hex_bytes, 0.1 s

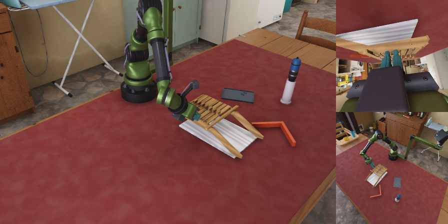R 106 671 921, 50 71 50, -72 2 69, 10. Camera 771, 0 58 82, 100 -1 0

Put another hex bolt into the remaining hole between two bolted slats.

79E8047C97C38287C1C68
